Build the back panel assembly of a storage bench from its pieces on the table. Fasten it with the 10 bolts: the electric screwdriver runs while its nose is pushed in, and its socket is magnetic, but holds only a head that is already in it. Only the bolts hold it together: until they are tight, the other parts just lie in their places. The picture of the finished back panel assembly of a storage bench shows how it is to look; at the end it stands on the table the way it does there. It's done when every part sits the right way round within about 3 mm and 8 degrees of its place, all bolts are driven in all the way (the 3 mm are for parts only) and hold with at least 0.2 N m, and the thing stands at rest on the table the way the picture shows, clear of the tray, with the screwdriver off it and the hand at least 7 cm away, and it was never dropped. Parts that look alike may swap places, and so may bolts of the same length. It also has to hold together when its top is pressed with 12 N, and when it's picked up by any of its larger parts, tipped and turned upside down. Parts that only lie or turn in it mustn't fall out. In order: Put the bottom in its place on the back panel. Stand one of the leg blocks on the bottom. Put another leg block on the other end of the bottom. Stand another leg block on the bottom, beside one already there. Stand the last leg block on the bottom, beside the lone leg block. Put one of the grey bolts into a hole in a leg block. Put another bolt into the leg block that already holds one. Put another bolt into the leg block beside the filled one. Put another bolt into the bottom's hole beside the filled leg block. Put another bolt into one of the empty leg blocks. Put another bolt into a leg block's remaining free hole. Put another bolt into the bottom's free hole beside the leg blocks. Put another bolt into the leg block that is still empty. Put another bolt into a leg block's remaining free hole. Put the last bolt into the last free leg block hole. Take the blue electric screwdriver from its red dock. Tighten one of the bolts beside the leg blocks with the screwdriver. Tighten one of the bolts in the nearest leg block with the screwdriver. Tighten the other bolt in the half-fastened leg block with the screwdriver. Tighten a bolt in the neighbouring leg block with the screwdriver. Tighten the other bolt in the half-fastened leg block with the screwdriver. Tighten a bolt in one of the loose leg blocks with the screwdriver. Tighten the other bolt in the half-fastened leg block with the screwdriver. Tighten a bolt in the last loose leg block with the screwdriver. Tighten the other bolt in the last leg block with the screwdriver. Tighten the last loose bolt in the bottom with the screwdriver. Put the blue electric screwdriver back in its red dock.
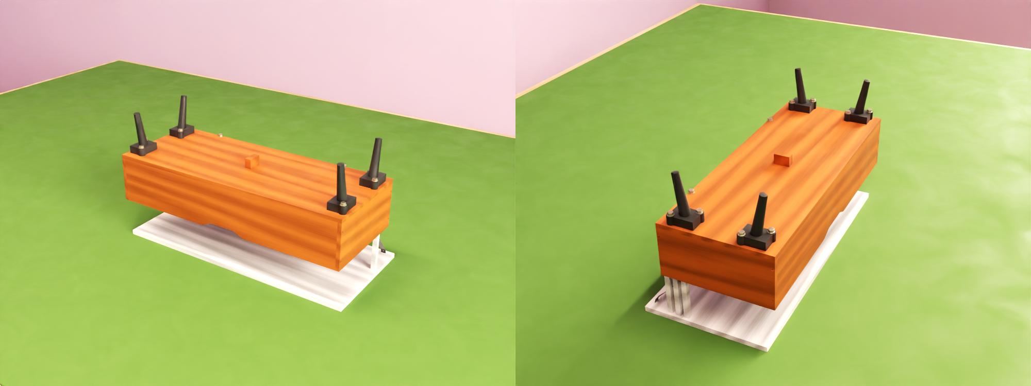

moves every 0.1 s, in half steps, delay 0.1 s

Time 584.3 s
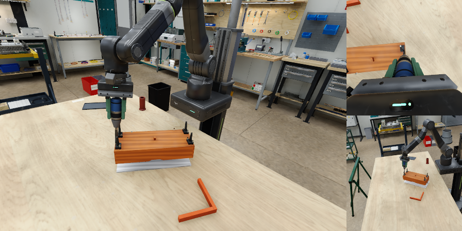C528 R454580390494597479402490482036e508457446

R510506526473500508500
R506502521481500505500
R502488512494500500500
R500468500508500497500
R496448489518500496500
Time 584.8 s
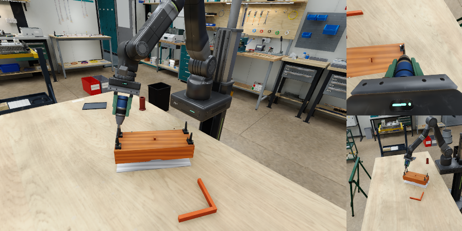C528 R455579395490592463403483484036e510453452

R493436481527500492500
R497440469531500491500
R505452456533500492500
R513472447530500494500
R515490448523500494500
